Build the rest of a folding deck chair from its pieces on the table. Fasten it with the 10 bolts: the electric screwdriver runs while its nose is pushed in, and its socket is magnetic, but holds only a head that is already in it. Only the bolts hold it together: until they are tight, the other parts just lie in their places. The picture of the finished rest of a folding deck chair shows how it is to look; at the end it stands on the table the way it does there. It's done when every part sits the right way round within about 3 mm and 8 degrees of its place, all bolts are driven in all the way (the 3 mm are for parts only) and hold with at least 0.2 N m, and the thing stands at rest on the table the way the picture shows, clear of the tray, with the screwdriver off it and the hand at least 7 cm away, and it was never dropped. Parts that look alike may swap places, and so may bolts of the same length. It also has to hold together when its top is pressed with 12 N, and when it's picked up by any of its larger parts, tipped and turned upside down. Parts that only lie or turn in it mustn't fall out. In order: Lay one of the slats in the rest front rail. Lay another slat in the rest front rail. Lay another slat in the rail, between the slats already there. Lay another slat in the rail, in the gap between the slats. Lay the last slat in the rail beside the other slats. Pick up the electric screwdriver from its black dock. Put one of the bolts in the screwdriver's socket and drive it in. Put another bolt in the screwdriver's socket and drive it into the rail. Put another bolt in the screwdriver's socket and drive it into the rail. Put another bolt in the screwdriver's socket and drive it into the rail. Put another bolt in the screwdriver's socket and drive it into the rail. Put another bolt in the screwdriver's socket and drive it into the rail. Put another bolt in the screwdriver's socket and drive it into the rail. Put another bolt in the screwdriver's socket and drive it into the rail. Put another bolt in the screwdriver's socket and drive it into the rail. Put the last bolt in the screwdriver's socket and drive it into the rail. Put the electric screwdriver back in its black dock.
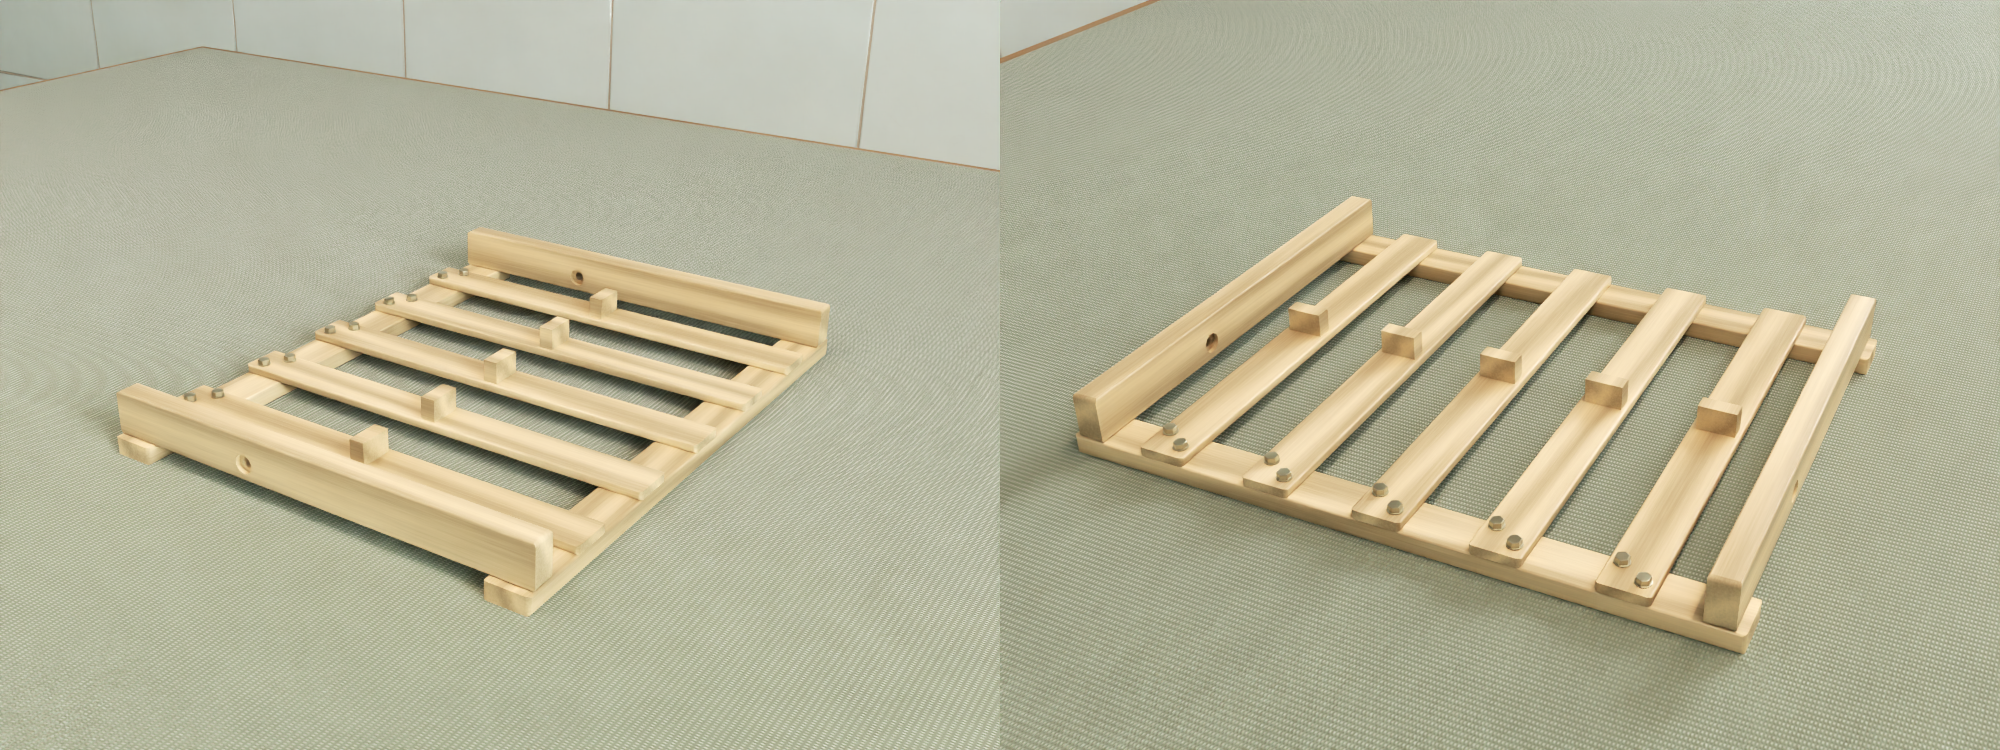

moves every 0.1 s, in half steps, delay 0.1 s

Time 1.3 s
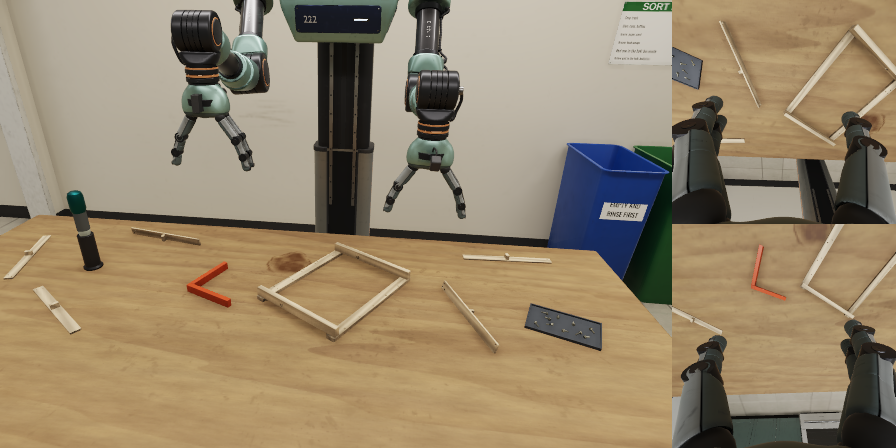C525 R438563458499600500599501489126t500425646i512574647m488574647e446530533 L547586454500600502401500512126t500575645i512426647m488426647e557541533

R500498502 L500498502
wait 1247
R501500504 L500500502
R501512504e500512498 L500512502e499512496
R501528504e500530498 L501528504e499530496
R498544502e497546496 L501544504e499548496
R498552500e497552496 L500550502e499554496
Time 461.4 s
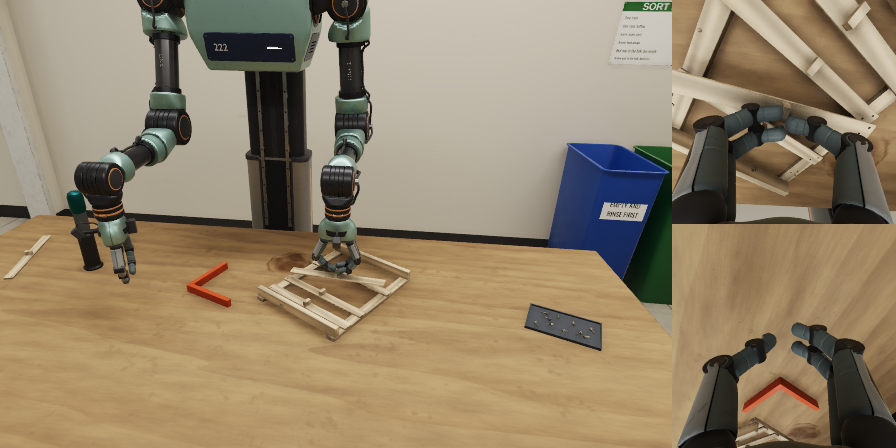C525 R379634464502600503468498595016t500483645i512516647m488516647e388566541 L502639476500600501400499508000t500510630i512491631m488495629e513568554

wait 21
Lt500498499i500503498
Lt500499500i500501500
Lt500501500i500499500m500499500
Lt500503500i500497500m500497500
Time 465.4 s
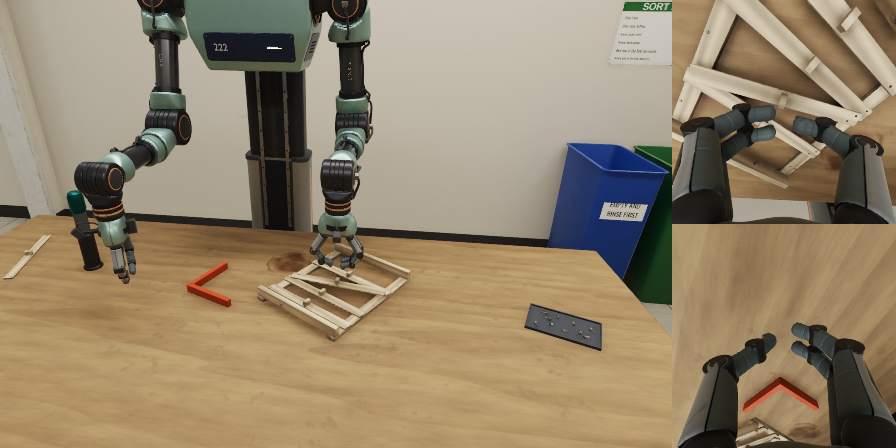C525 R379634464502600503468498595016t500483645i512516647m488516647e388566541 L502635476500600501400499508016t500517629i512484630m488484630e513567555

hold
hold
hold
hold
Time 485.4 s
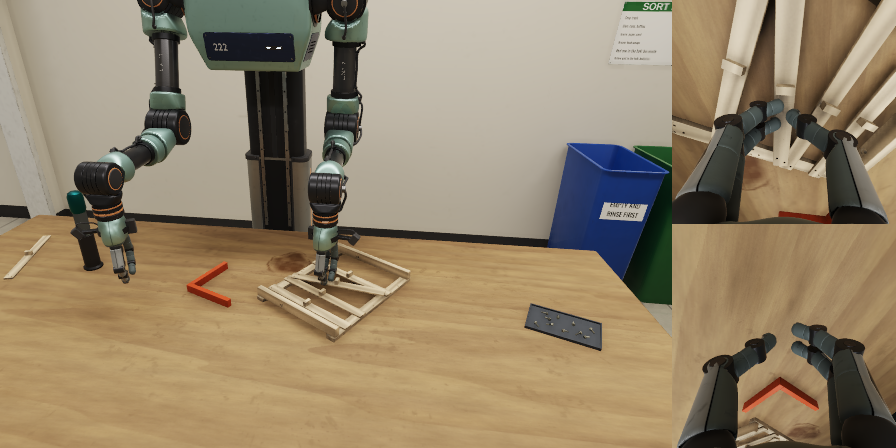C525 R379634464502600503468498595016t500483645i512516647m488516647e388566541 L496644477498600499468499405003t500511645i512492647m488489647e505568554

Lt500496500m500505500
Lt500499500i500502500m500501500
Lt500496498i500505498m500504498
Lt500493497i500507498m500506498
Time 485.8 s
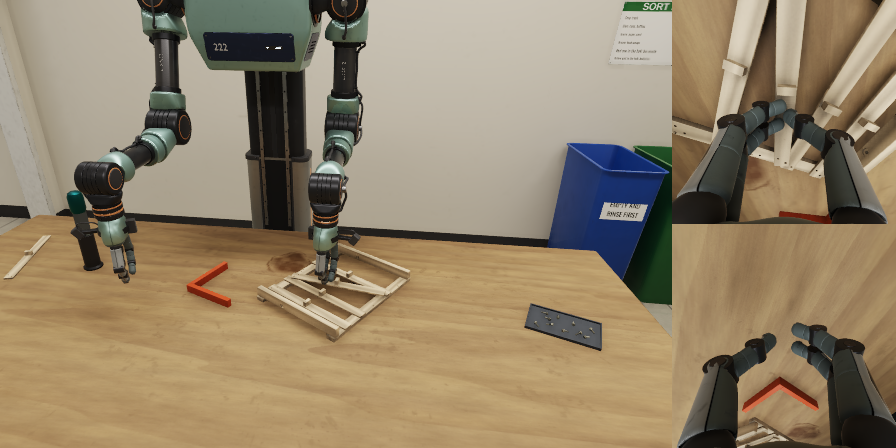C525 R379634464502600503468498595016t500483645i512516647m488516647e388566541 L496644477498600500468499405000t500508645i512494646m488494646e505568554

hold
Lm500505499
L500500500500500500500
Lt500499500
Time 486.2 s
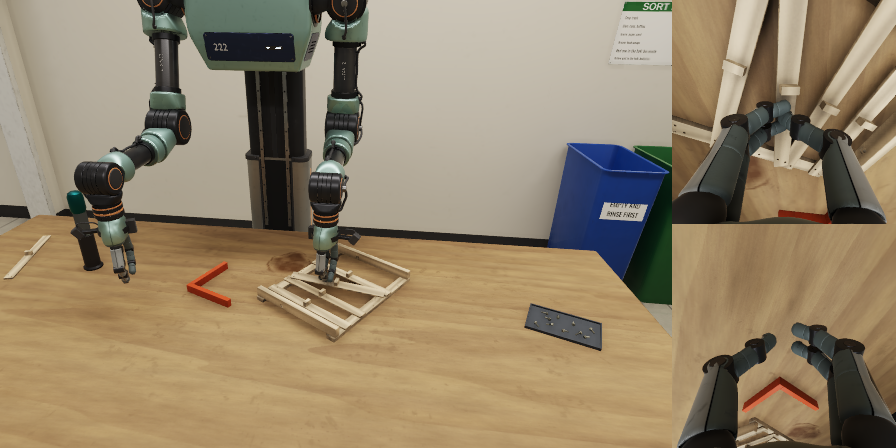C525 R379633464502600503468498595016t500483645i512516647m488516647e388566541 L496643477498600499469498405000t500502642i512499645m488497645e506568554

L502502502
hold
Lt500499500
Lm500501500
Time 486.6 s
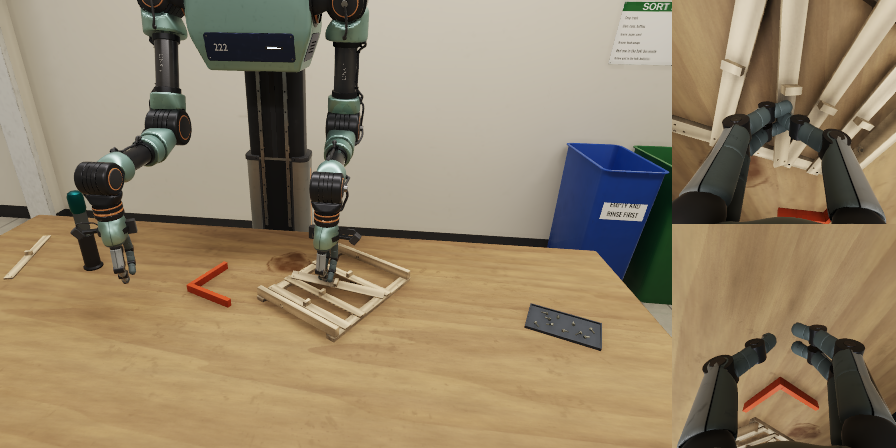C525 R379634464502600503468498595016t500483645i512516647m488516647e388566541 L496643477497600499469498405000t500501642i512501645m488498644e506568554

hold
hold
hold
Lm500501500
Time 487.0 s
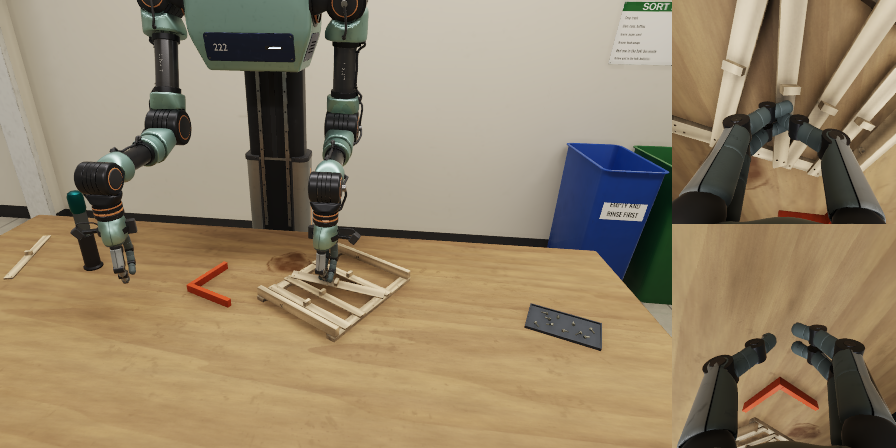C525 R379634464502600503468498595016t500483645i512516647m488516647e388566541 L496643477498600499469498405000t500501642i512501644m488499644e505568554

hold
hold
Lm500501500
hold
Lt500499500
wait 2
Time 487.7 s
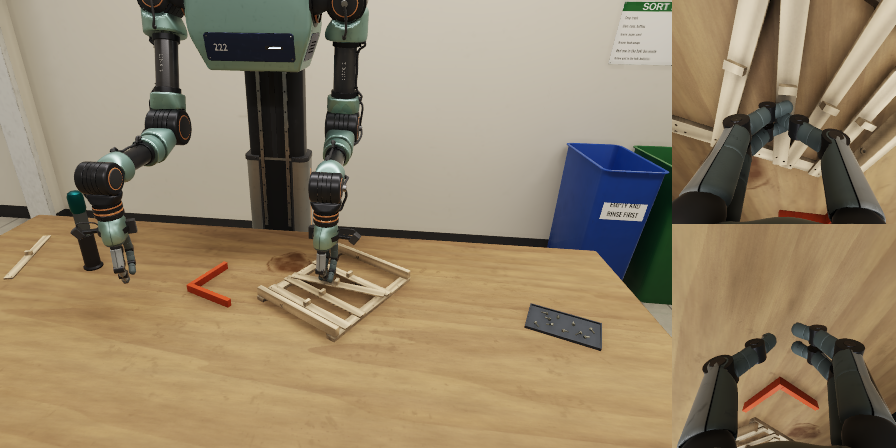C525 R379634464502600503468498595016t500483645i512516647m488516647e388566541 L496643477498600499469499405000t500500642i512501644m488500645e506568554

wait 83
Lt500496498i500503498m500504498
L500500502t500490494i500508495m500509495
L500494500t500487492i500511494m500511494
L500484500t500490495i500508496m500508496
L500476500500504500500t500496498i500503499m500504499
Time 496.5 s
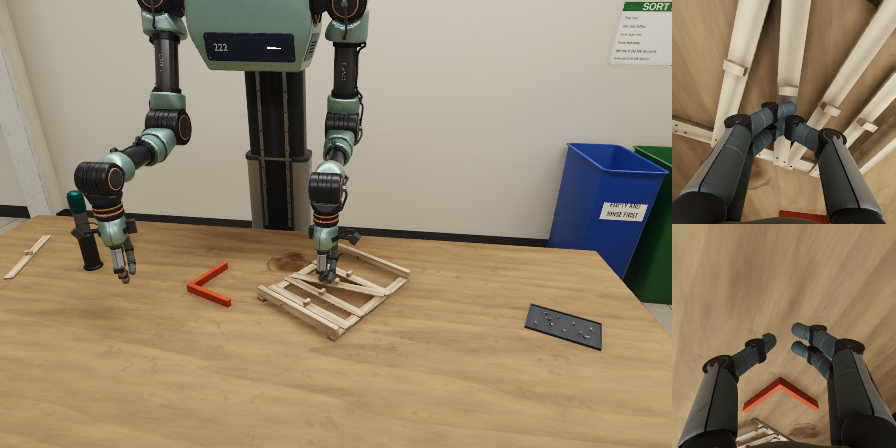C525 R379634464502600503468498595016t500483645i512516647m488516647e388566541 L496643477498600500469499405000t500495639i512505642m488504642e506568554

L502474502500512500500t500501501i500499501m500500501
L506478501500526500500t500503501i500497501m500498501
L510486500500542500500t500509503i500491502m500492502
L514492498500554500500t500517505i500485503m500485503
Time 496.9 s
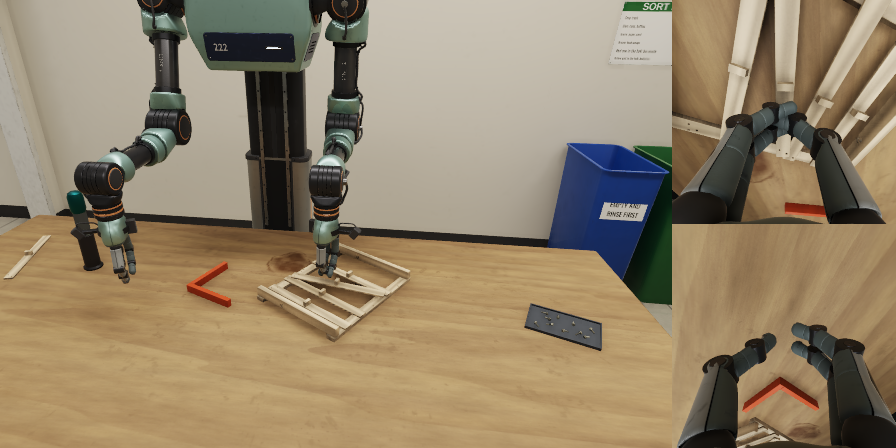C525 R379634464502600503468498595016t500483645i512516647m488516647e388566541 L496639477498600500463499407000t500494639i512505642m488505643e506568555

L514496498500560500500t500522507i500485504m500482504
L516498497500562500500t500521508i500483504m500484504
L516500499500564500500i500482505m500483505
L514498498500562500500t500518506
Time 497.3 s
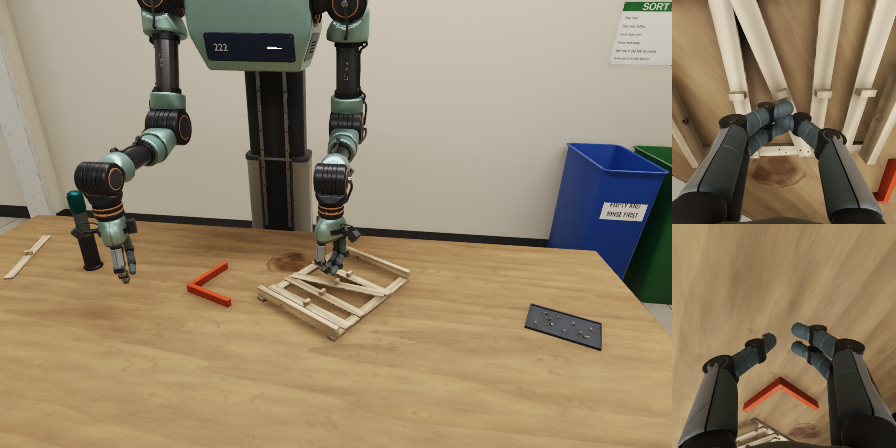C525 R379634464502600503468498595016t500483645i512516647m488516647e388566541 L499638476498600501427499432000t500498639i512501642m488499642e509568554

L514498500500558500500t500519506
L512500500500550500500t500513504
L508502501500534500500t500505501
L504502499500520500500
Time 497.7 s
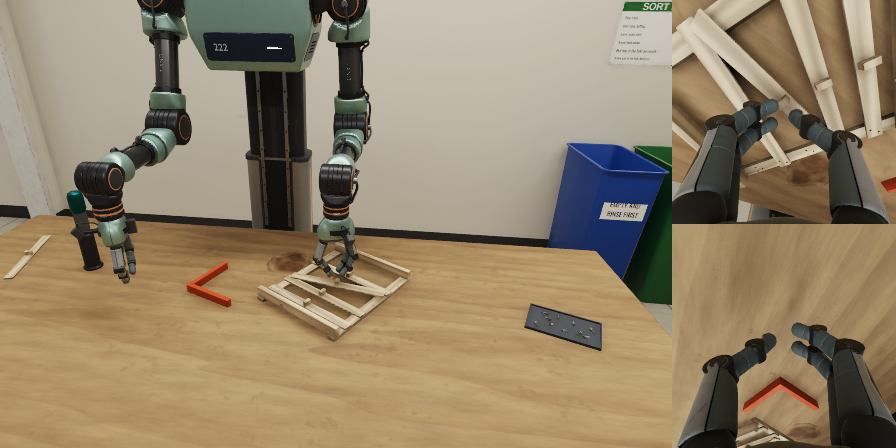C525 R379634464502600503468498595016t500483645i512516647m488516647e388566541 L502638475499600501406499466013t500515645i512485646m488485647e512568554

hold
L500498502
hold
hold
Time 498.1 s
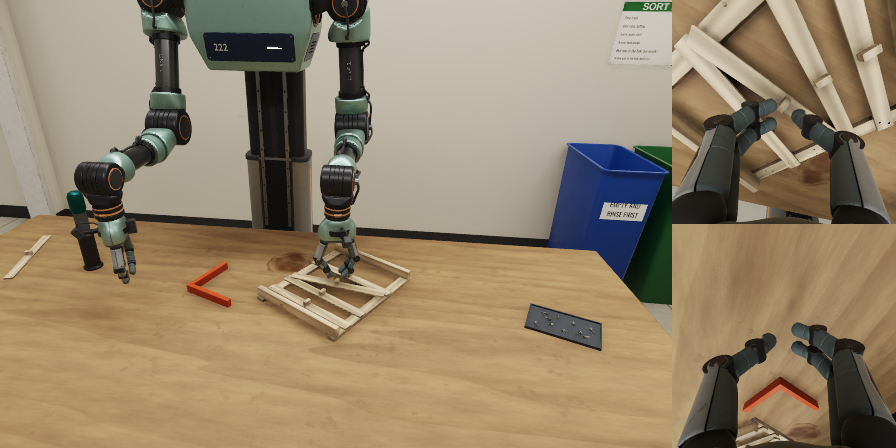C525 R379634464502600503468498595016t500483645i512516647m488516647e388566541 L502638475499600502403499475016t500517646i512484646m488484647e512568553

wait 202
L500502500498502500500
L500508498498504500500
L500516500500506500500
L498518500
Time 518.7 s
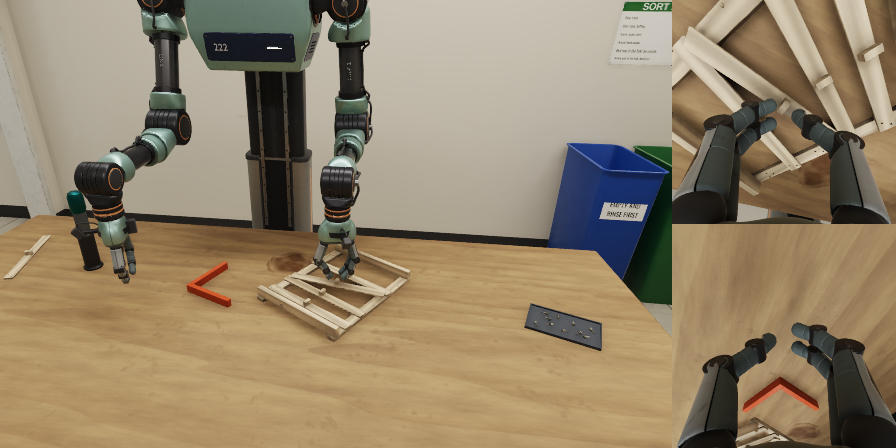C525 R379634464502600503468498595016t500483645i512516647m488516647e388566541 L502639475499600501403499476016t500517646i512484646m488484647e512568553

L500516500
L500510500
hold
L500502502
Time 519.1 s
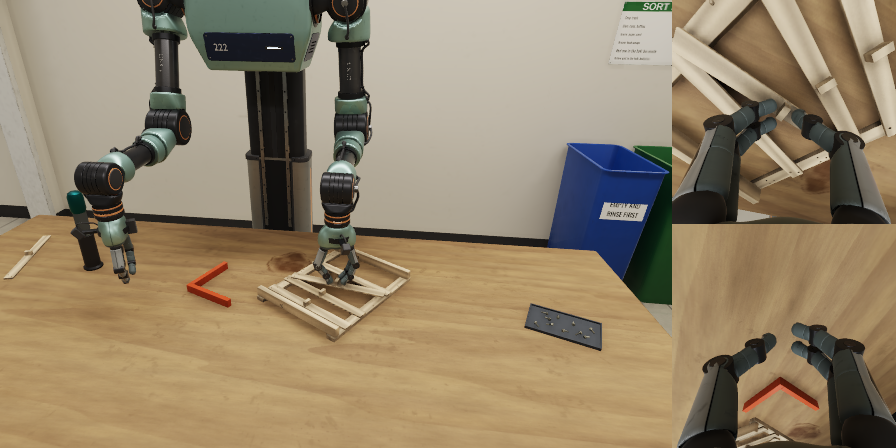C525 R379634464502600503468498595016t500483645i512516647m488516647e388566541 L502642474499600501403499478016t500517645i512484646m488484647e512568552

Lt500498500i500502500m500503500
Lt500495500i500504500m500505500
Lm500505500
Lt500495500i500505500m500506500
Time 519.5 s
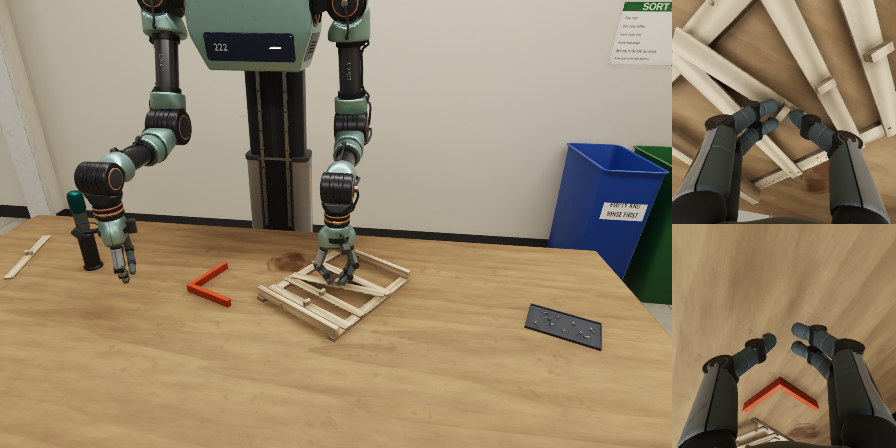C525 R379634464502600503468498595016t500483645i512516647m488516647e388566541 L502642474499600501403499478013t500515645i512485646m488486647e512568552

Lt500495500i500505500m500506500
Lt500495500m500506500
Lt500495500i500505500
Lt500496500i500505500
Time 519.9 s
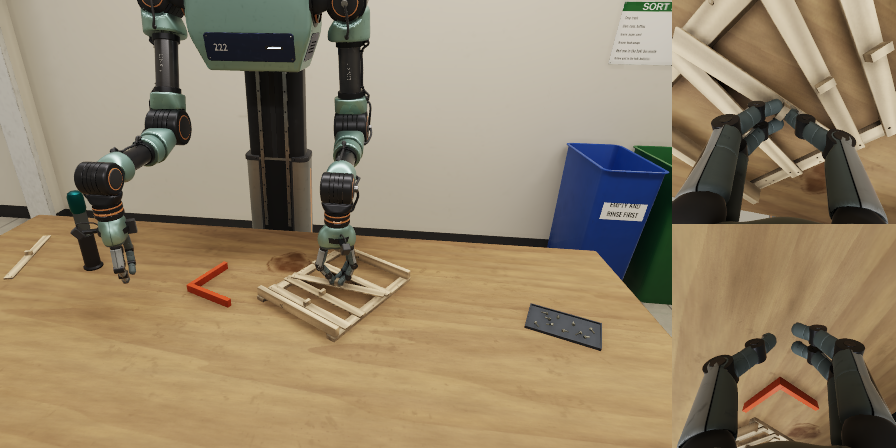C525 R379634464502600503468498595016t500483645i512516647m488516647e388566541 L502642474499600501403499478000t500509645i512491646m488493647e512568552

Lt500497500i500505500
Lt500498499i500502499m500503499
Lt500498499
Li500501499m500503499
hold
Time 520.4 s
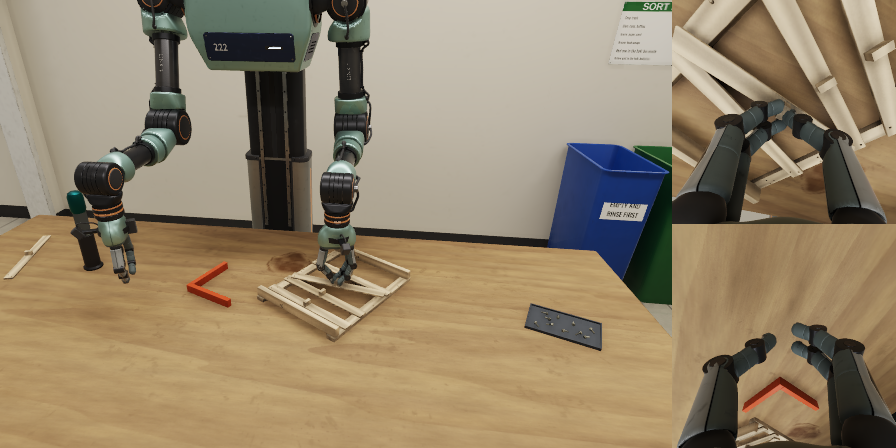C525 R379634464502600503468498595016t500483645i512516647m488516647e388566541 L502642475499600501403499478000t500506645i512492646m488497646e512568552

hold
hold
hold
hold
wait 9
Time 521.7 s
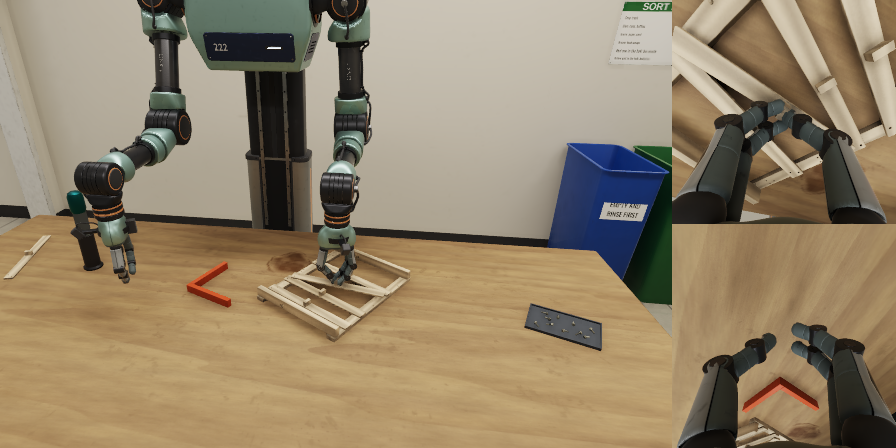C525 R379634464502600503468498595016t500483645i512516647m488516647e388566541 L502643474499600501403499478000t500506645i512493646m488498646e512568552

hold
hold
hold
hold
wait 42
